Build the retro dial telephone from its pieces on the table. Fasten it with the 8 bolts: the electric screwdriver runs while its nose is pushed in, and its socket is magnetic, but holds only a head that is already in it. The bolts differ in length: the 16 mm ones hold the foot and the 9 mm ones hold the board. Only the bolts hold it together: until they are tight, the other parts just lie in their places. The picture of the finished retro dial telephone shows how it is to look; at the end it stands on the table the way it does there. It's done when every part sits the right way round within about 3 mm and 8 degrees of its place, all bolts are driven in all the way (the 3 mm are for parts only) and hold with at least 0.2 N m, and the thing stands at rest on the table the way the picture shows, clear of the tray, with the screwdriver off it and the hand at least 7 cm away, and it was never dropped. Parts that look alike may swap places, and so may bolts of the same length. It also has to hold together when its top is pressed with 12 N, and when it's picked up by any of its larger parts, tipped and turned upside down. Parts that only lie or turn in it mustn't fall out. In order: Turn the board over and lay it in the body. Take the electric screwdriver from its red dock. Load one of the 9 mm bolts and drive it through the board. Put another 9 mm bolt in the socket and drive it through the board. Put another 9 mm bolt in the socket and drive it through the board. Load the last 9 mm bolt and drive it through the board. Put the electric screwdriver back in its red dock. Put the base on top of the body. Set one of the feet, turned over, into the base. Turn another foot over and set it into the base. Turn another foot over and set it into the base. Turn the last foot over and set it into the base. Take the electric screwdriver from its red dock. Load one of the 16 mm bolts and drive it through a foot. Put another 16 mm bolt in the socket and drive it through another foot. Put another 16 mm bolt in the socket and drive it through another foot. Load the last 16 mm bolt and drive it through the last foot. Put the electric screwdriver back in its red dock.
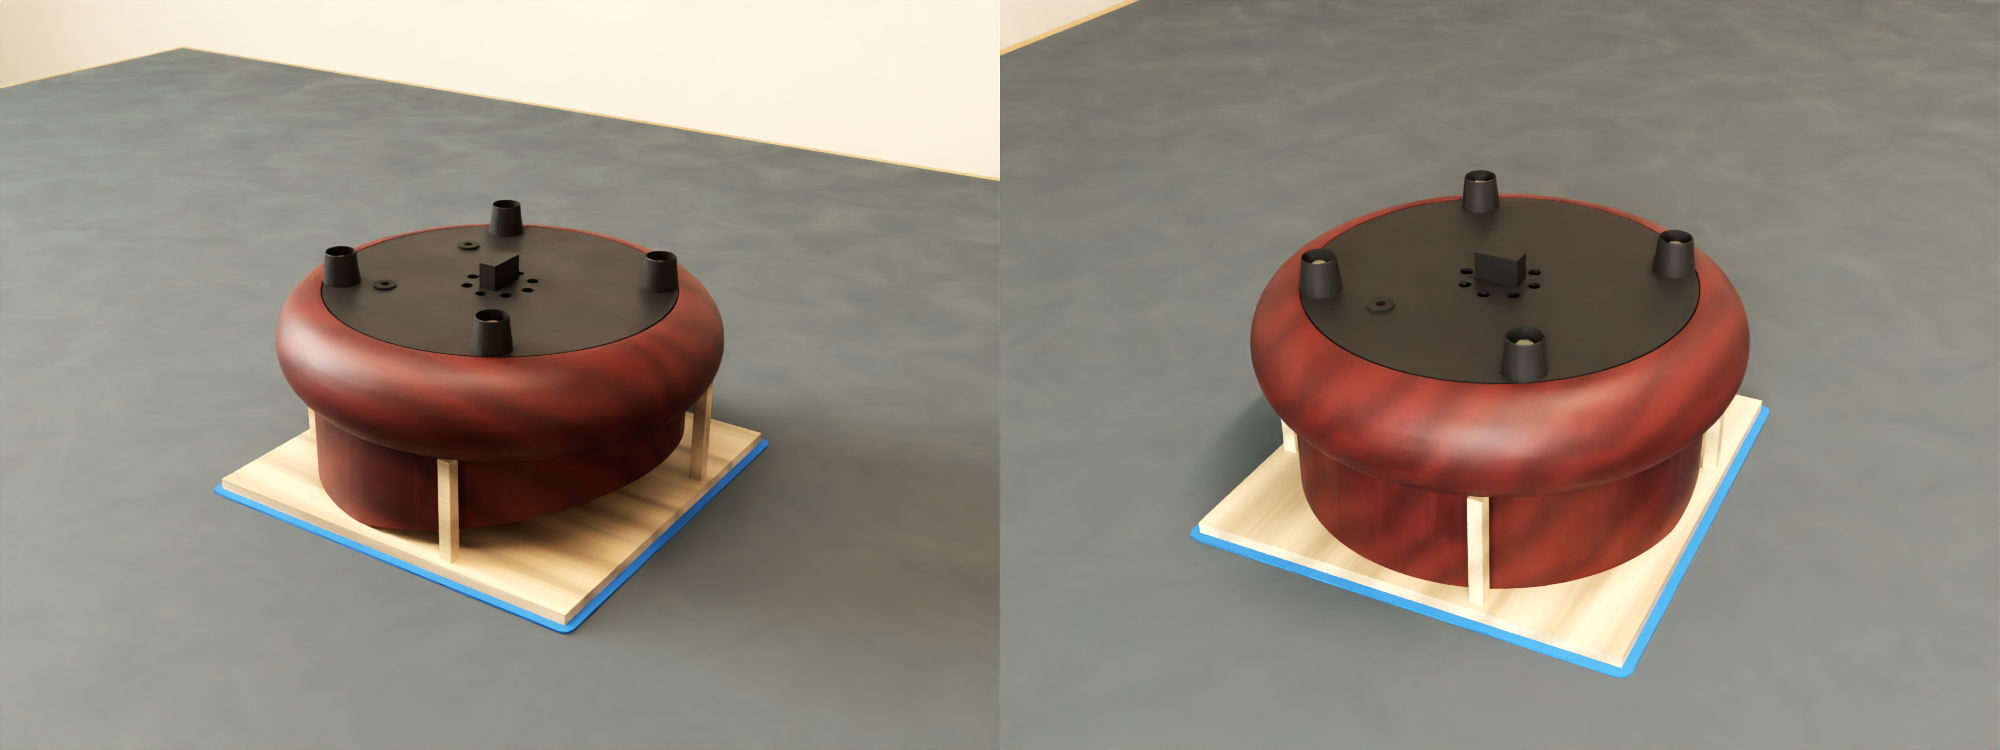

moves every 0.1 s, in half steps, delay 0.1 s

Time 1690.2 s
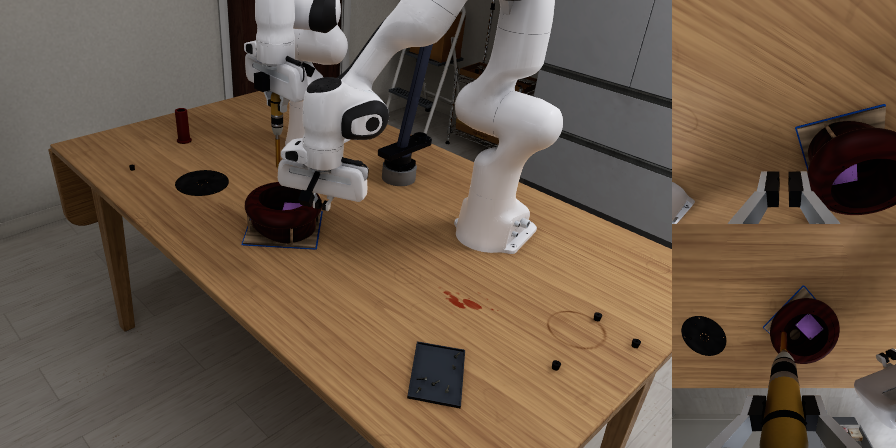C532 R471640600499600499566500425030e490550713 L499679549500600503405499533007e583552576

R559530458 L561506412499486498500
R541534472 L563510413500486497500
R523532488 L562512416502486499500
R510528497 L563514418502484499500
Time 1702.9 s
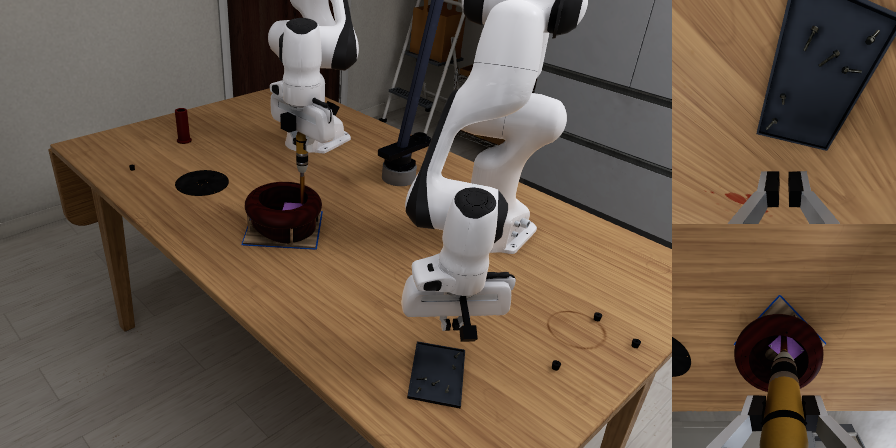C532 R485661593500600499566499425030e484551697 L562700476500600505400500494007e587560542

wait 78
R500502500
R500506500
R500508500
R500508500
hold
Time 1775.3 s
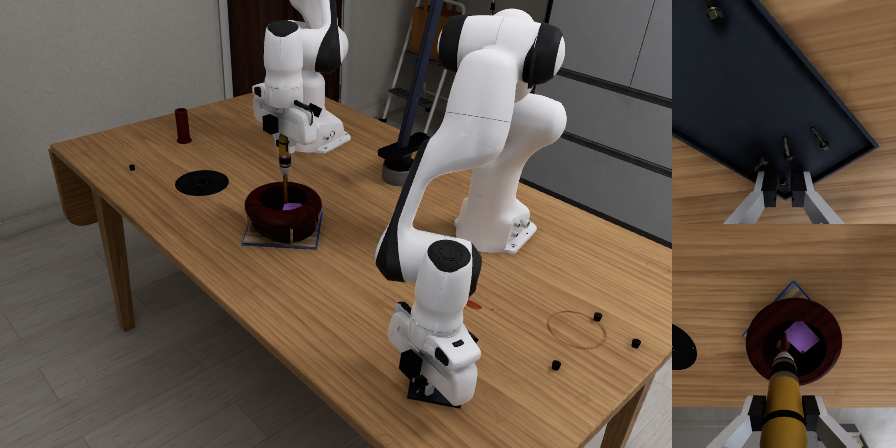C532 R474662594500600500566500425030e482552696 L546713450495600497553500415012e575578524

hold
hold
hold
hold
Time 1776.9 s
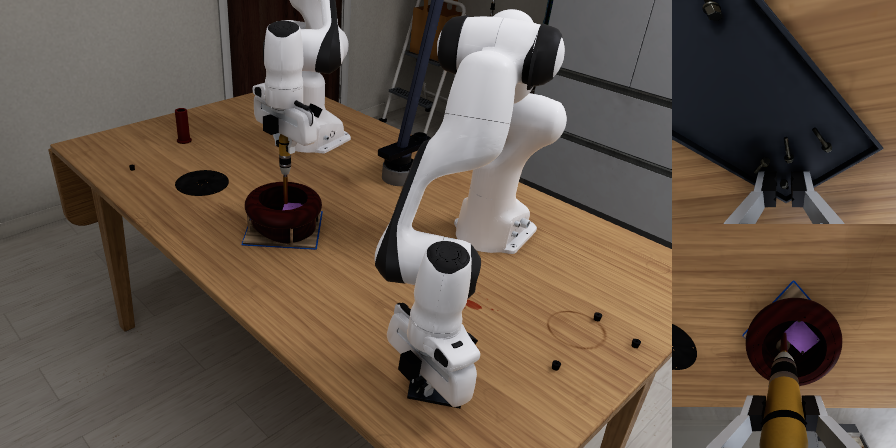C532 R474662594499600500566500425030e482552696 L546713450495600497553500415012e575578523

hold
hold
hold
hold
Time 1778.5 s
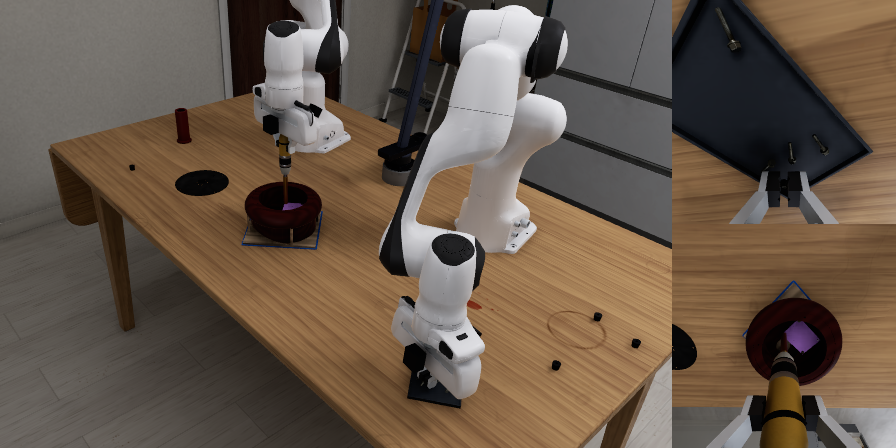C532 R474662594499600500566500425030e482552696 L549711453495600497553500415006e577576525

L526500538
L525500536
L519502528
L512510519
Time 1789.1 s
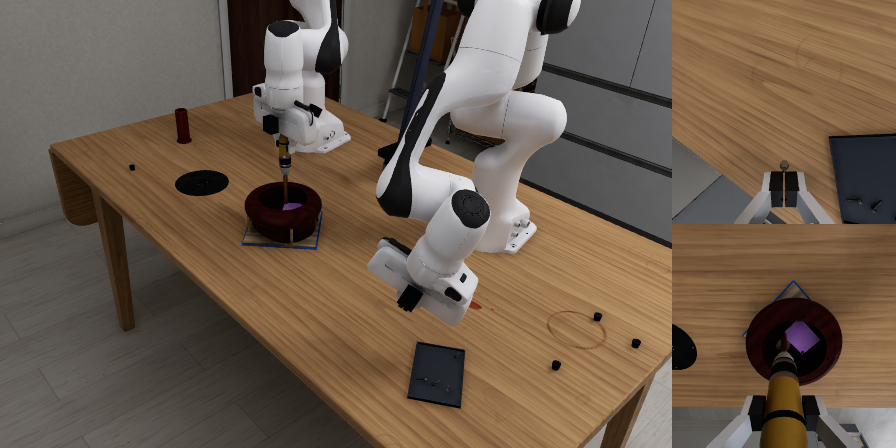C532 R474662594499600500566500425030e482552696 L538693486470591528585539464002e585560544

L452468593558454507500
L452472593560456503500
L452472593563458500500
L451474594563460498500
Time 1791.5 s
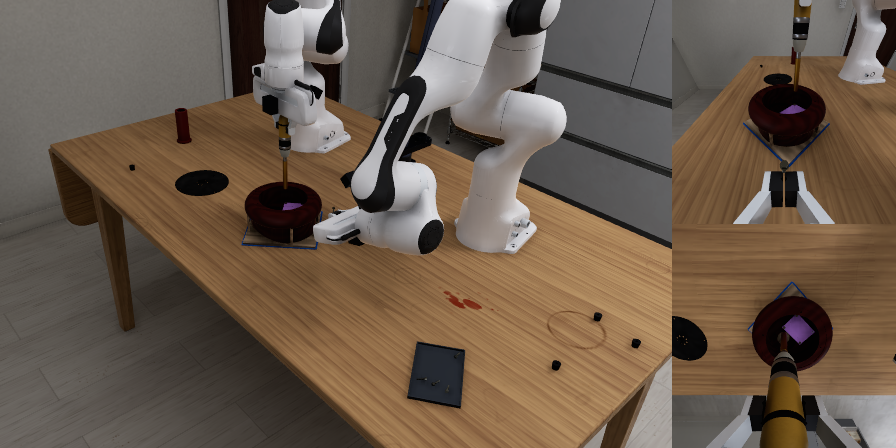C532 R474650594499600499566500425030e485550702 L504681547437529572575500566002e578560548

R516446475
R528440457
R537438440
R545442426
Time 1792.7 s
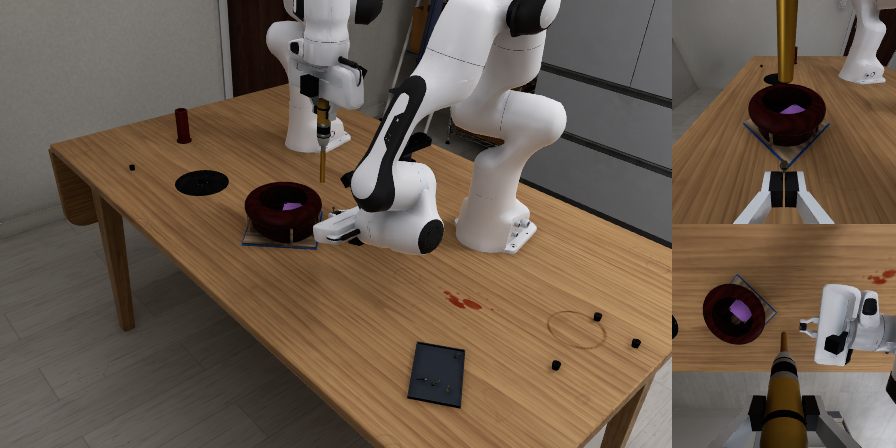C532 R499625553499600500566500425030e479561673 L504681547437529572575500566002e579560548

R522526466
R510524483
R502522493 L500500500
R500520500
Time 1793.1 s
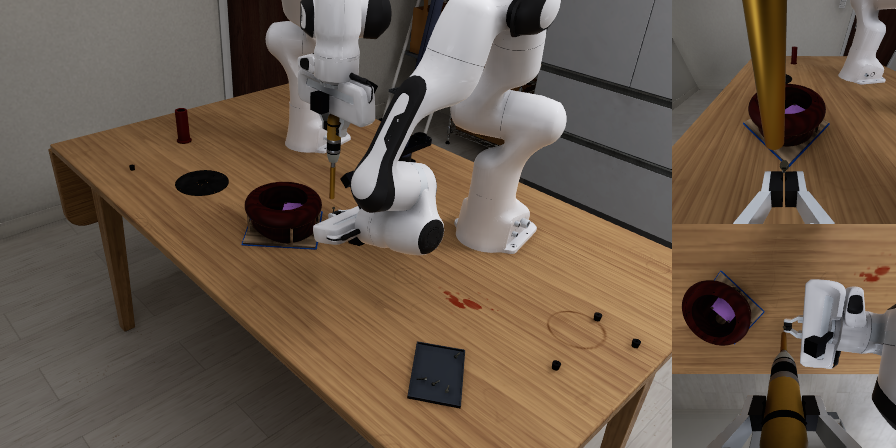C532 R503631547499600499566500425030e479568664 L504681547437529572575500566002e578560548

R500520503
R498514501
hold
hold
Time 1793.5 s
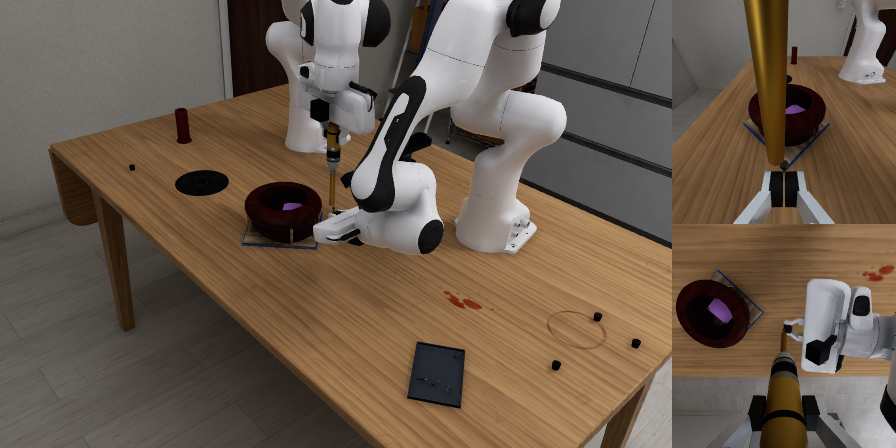C532 R503634547499600499566500425030e479568664 L504681547437529572575500566002e578560548

hold
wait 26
R503502500
R504506502
R505508504
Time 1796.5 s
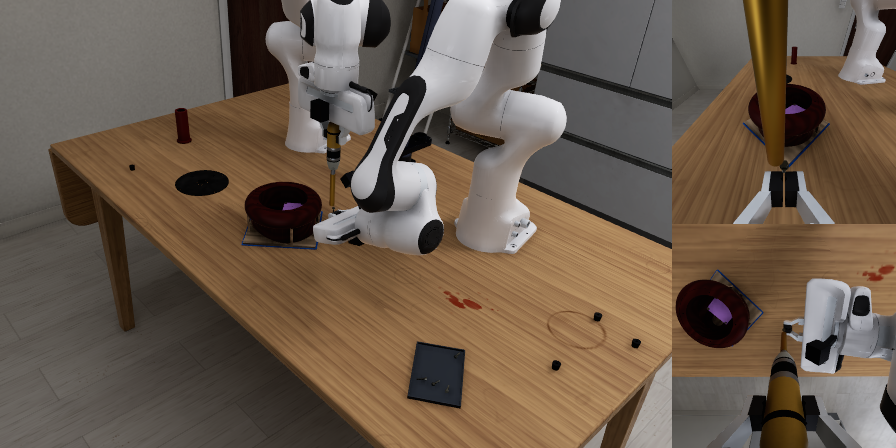C532 R504635547499600499566500425030e479568664 L504681547437529572575500566002e578560548

R502506503
R502504503
R502504503
R502502503
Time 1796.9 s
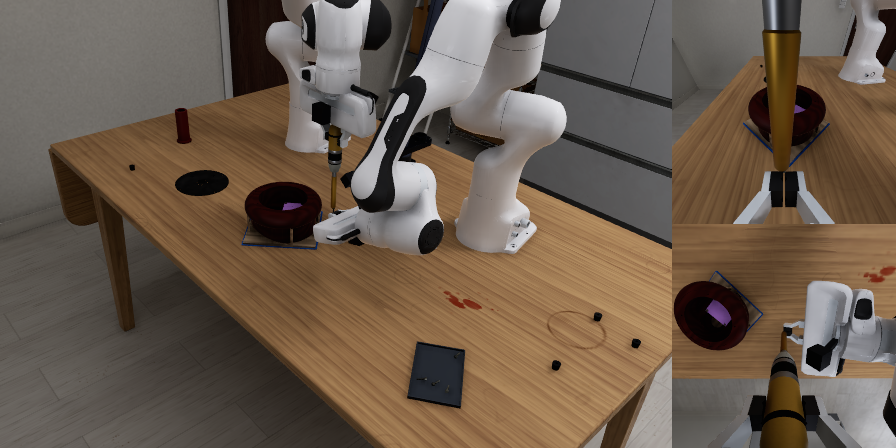C532 R504636548499600499566500425030e479568664 L504681547437529572575500566002e578560548

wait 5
R500500500
R500504500
R500508500
R500508500
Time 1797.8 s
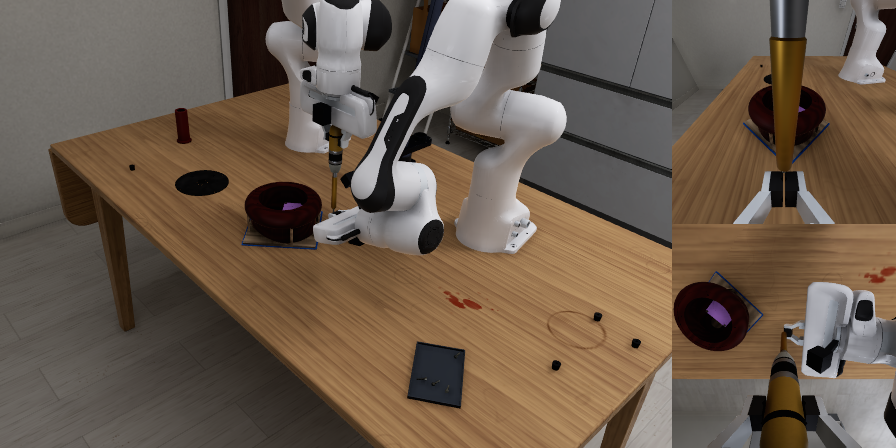C532 R505637548499600499566500425030e479567664 L504681547437529572575500566002e578560548

R500508500
R500508500
hold
R500510500
hold
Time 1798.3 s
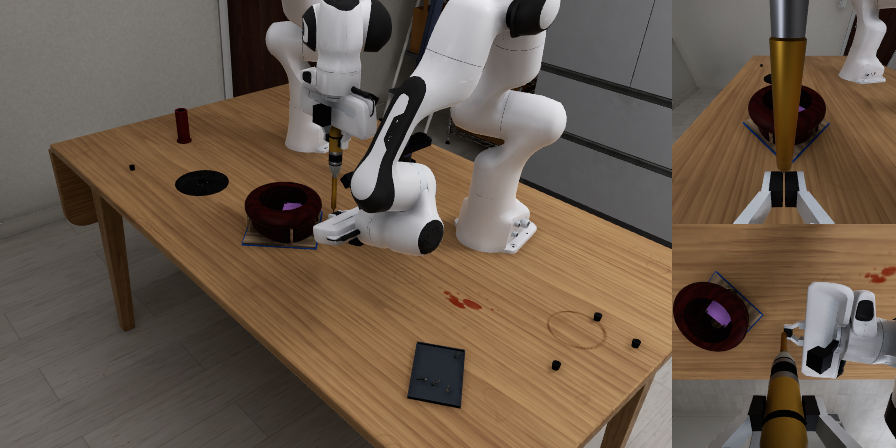C532 R505637548499600499566500425030e479568664 L504681547437529572575500566002e578560547

hold
L500496500
hold
R500510500
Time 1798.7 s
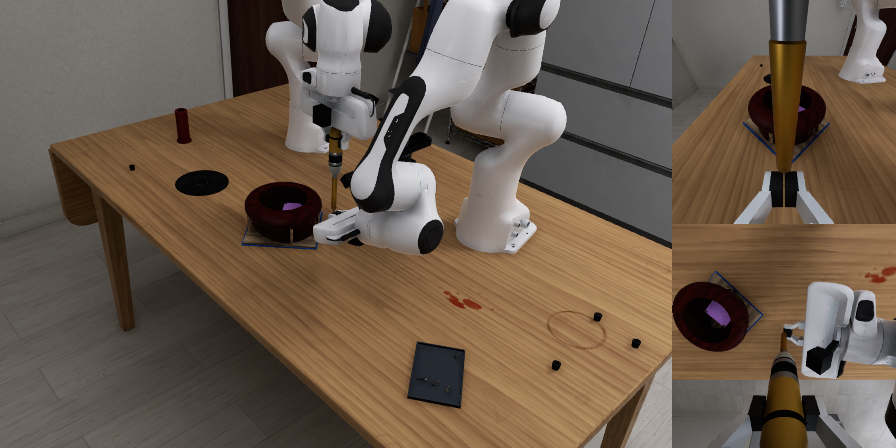C532 R505638548499600499566500425030e479568664 L504681547437529572575500566001e578560547

hold
hold
hold
hold
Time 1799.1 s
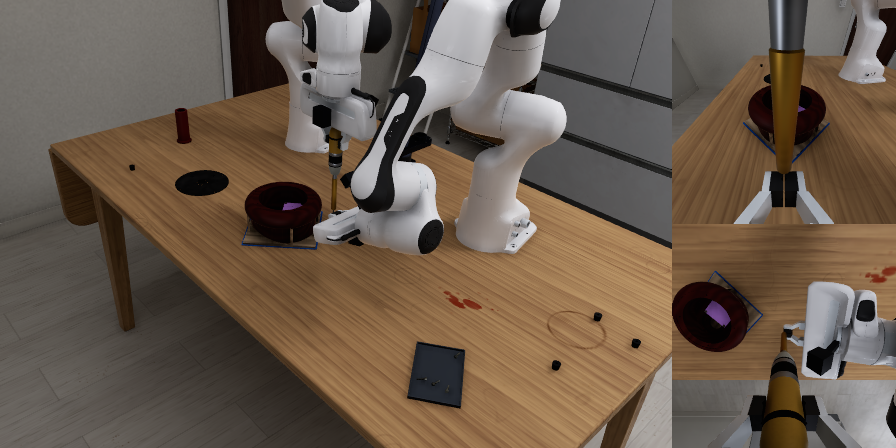C532 R505638548499600499566500425030e479568664 L504681547437530572575500566001e578560548

Re507498502
hold
hold
R501508502
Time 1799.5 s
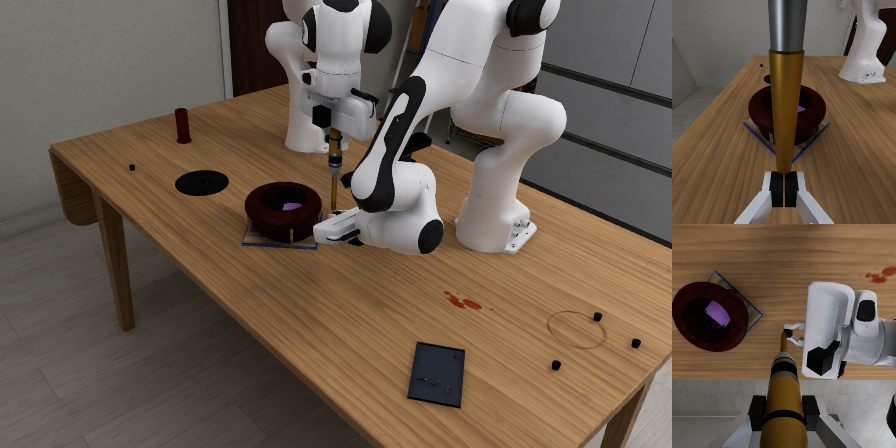C532 R504638548499600499566500425030e480568664 L504681547437529572575500566001e578560548

hold
R500508500
hold
hold
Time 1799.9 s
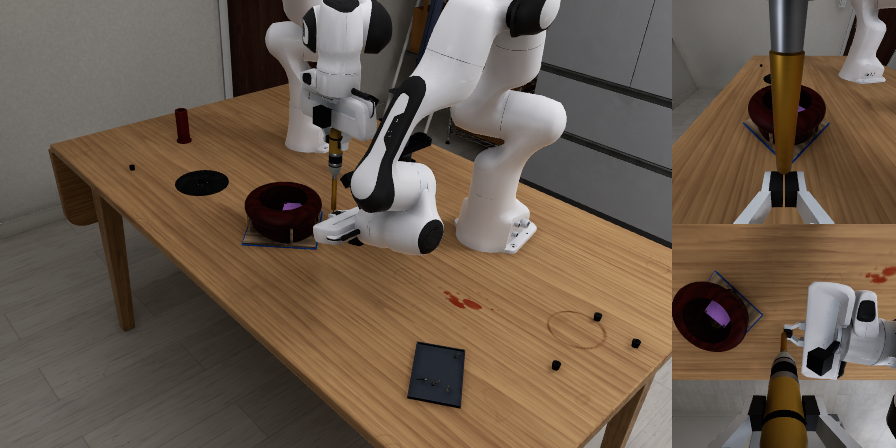C532 R504638548499600499566500425030e480568664 L504681547437529572575500566002e578560547

hold
hold
hold
hold
R501508502
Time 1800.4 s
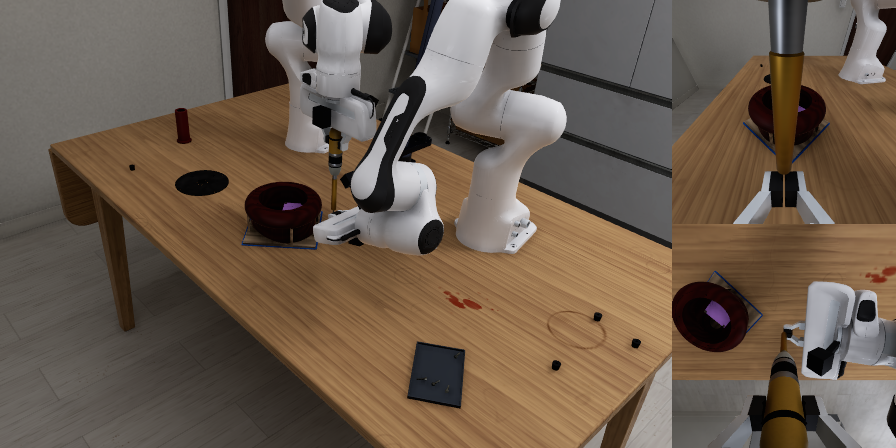C532 R504638548499600499566500425030e480568664 L504681547437529572575500566002e578560547

R501510502
hold
R500510500
R500510500
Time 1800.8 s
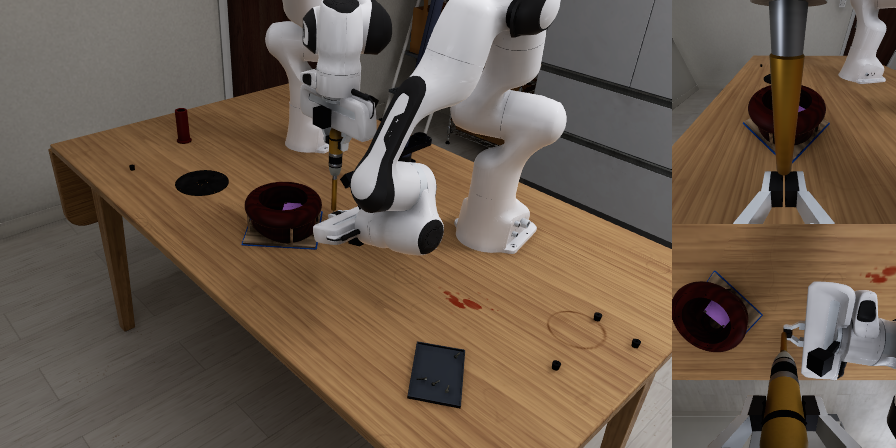C532 R505638548499600499566500425030e480568664 L504681547437529572575500566002e578560547

hold
hold
hold
hold
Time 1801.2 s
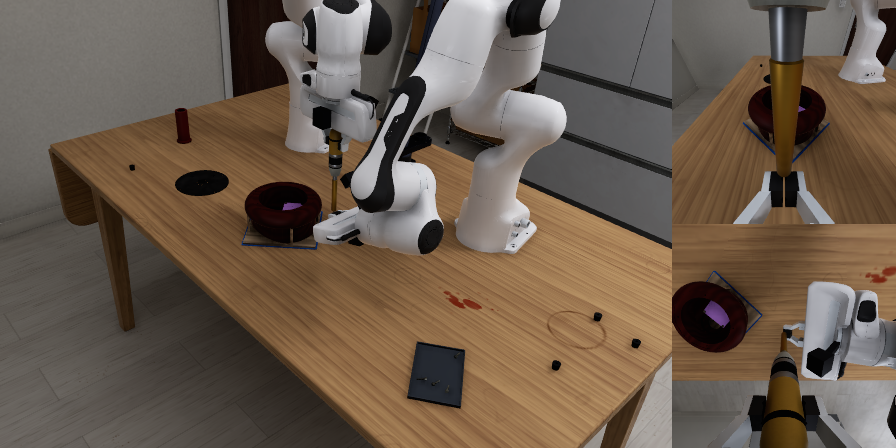C532 R505639548499600499566499425030e480568664 L504681547437529572575500566001e578560547

hold
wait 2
R501510502
R501512502
hold
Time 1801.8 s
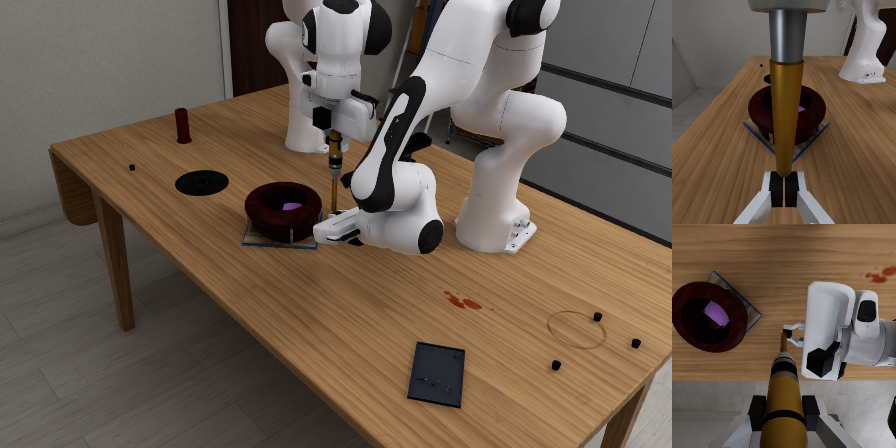C532 R505639548499600499566499425030e480568664 L504681547437529572575500566001e578560547

hold
hold
hold
hold
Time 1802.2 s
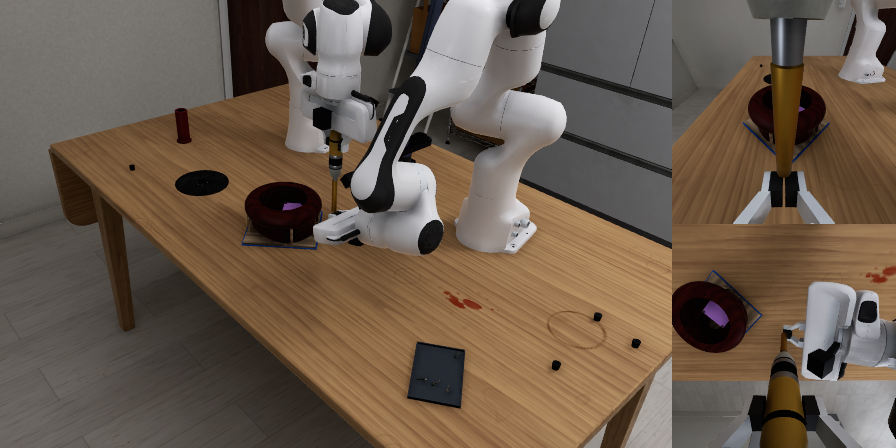C532 R505639548499600498566499425030e480568664 L504681547437529572575500566002e578560547

hold
R500508500
hold
R500504500
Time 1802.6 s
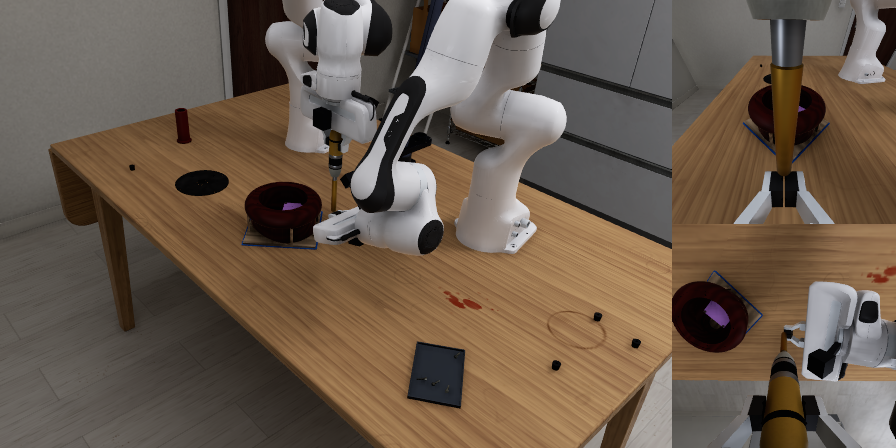C532 R504639548499600499566500425030e480568664 L504681547437529572575500566001e578560547

R501502502
hold
hold
hold
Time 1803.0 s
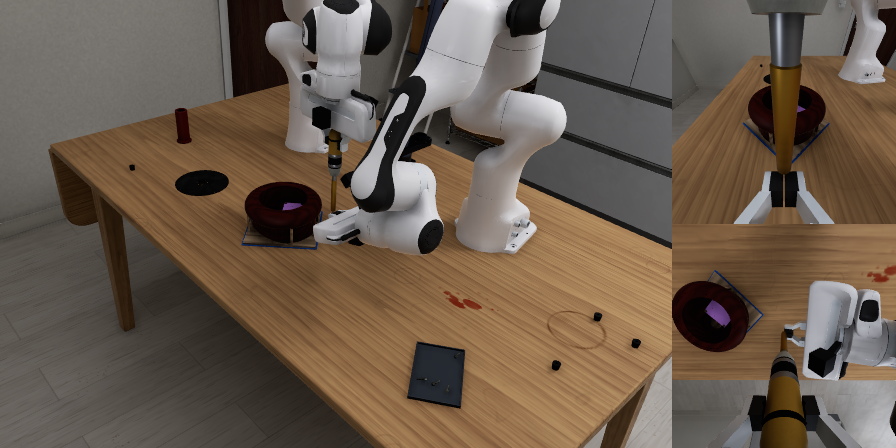C532 R504639548499600499566500425030e480568664 L504681547437529572575500566002e578560548

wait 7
L500498500501498502516
hold
L500498500502500499500
L500500500
hold
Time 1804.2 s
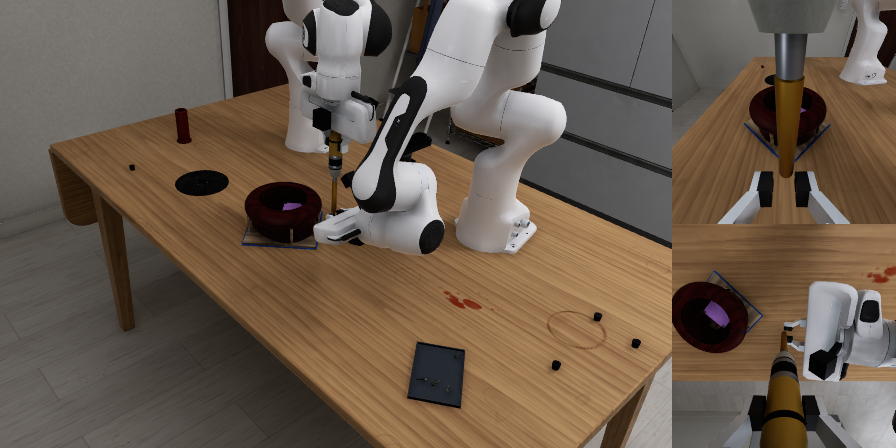C532 R504640548499600499566500425030e480568664 L504680547437529572575499566018e579560548

hold
hold
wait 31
R498498501
R489498516 L508496491
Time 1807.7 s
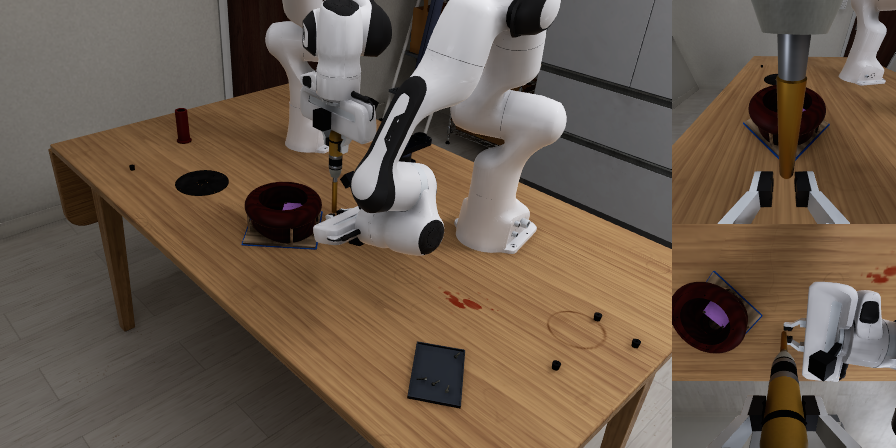C532 R505640548499600499566500425030e480568664 L504681547437529572575499566018e578560547

R474496535 L519492478
R456492555 L526488468
R447492572 L526490465498500501500
R443494580 L529492456493502500500
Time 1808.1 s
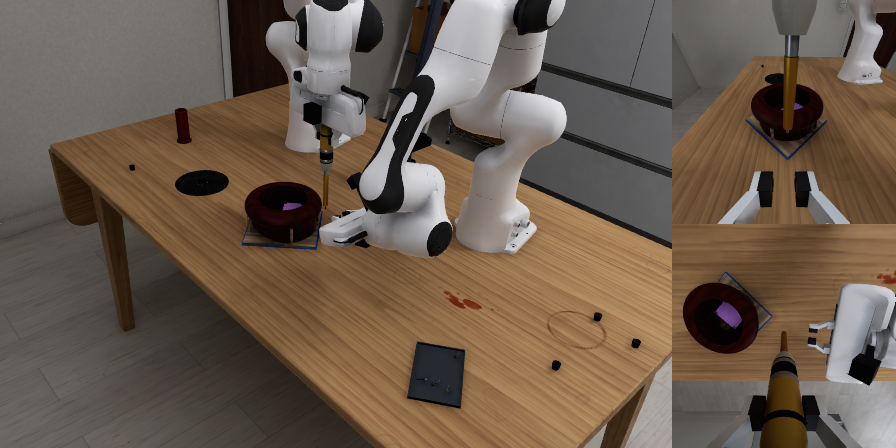C532 R498639556499600498566499425030e479563671 L508679542437529572575499566018e580559548

R441498582 L535498444487502500510
R443510580 L544500429476506498500
R448522574 L556504418466510498500
R464534555 L565506414459512496500
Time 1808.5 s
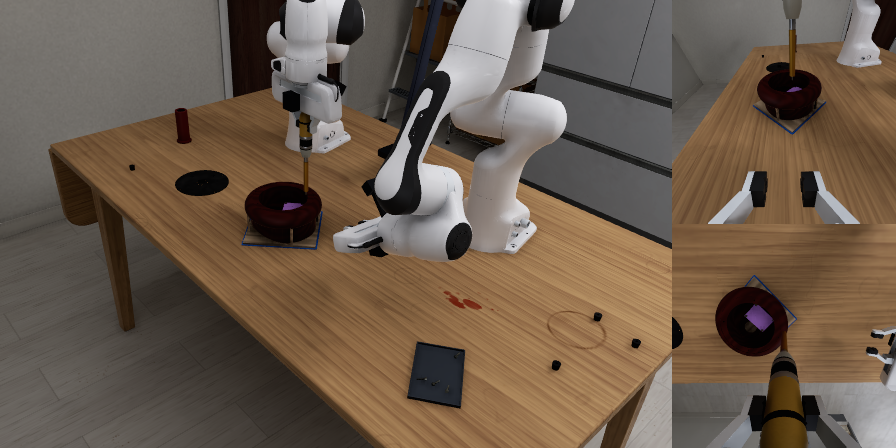C532 R486640573500600498566499425030e481554687 L516678530439538569577507564028e584558548

R477536532 L571508414458514494500
R492534513 L573508418456516495500
R500528503 L577510423458516494500
R503526498 L579510426458518491500
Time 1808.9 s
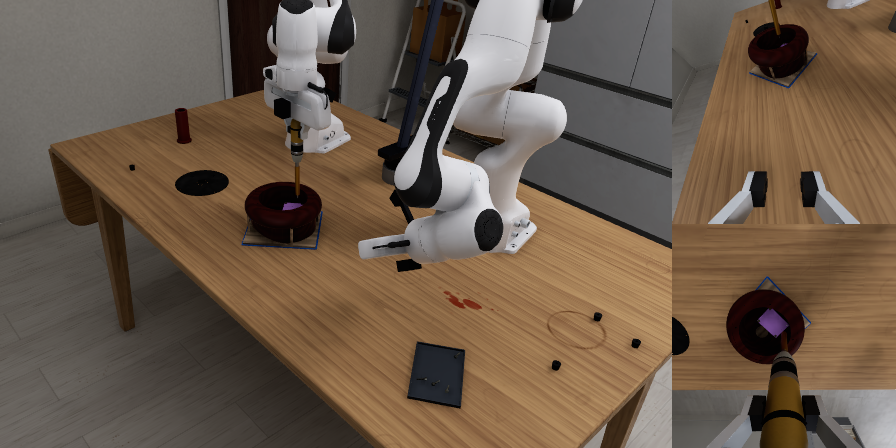C532 R482648580499600499566500425030e481553692 L531680512447560560583523550028e588556550

R505524496 L581510427458520491500
R505524496 L582512429460522490500
R506526498 L586512431462522489500
R503526498 L588512431462522489500
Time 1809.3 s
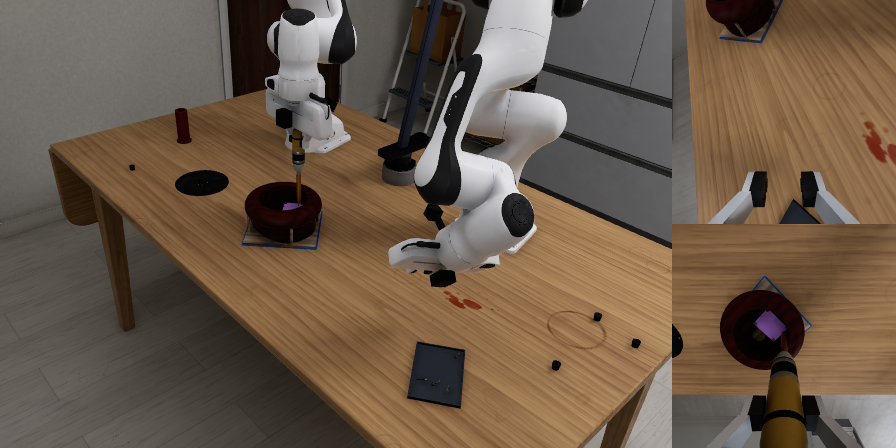C532 R483653579499600499566500425030e480554689 L549682497459578547591530530028e591555551

R503524498 L590514433463524488500
R502516499 L592518436464524485500
L594520439464526485500
L595522444465526484500
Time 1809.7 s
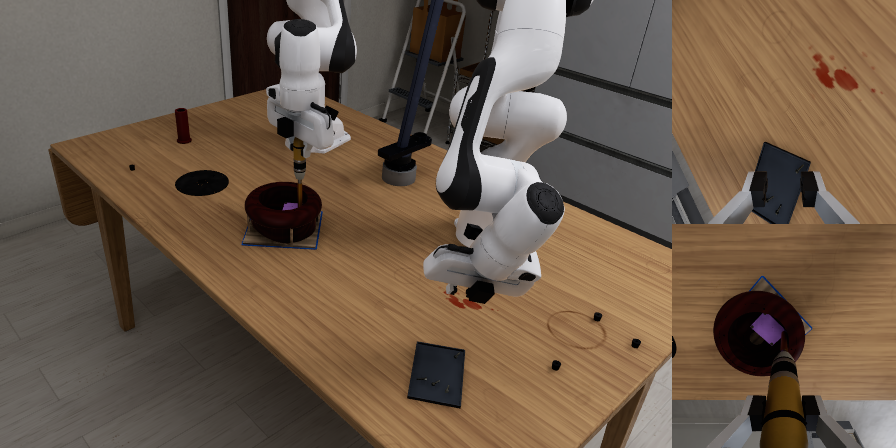C532 R484658579499600499566500425030e480555686 L568685482473591531596527506028e594555551

L595526447467526482500
L596528451468528481500
L598530454470528480500
L597532460473524480500
